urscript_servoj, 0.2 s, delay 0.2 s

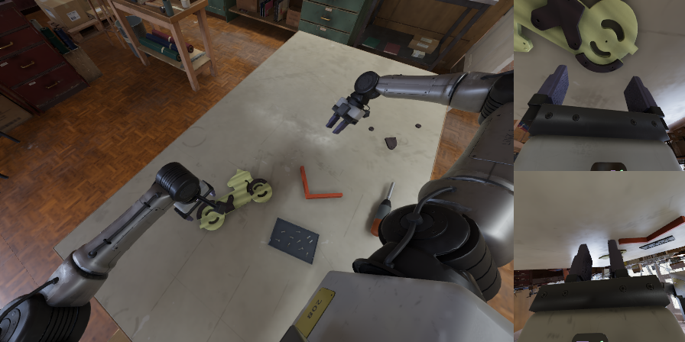R joints 33 100 -63 90 136 -67 -98, 326 -598 88, 9 54 -84, -95 29 9, 29. L joints 72 13 -86 98 73 -92 -88, 461 -33 65, 1 0 -100, -14 99 0, 91. Torso joints 246. Base. Head -45 62. Camera 206 -45 616, 33 -33 -88, -71 -71 0
servoj([0.5828, 1.7476, -1.0923, 1.5671, 2.3717, -1.1730, -1.7164]) # right
rq_move(177) # right
servoj([1.2609, 0.2242, -1.4942, 1.7072, 1.2672, -1.6111, -1.5371]) # left
rq_move(7) # left
set_torso([0.246])
set_base([0.000, 0.000, 0.0000])
set_head([-0.7849, 1.0824])

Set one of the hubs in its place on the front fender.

servoj([0.5742, 1.7438, -1.1746, 1.3156, 2.3852, -1.2907, -2.0745]) # right
rq_move(163) # right
servoj([1.2603, 0.2238, -1.4948, 1.7061, 1.2668, -1.6111, -1.5380]) # left
set_head([-0.7829, 1.0823])
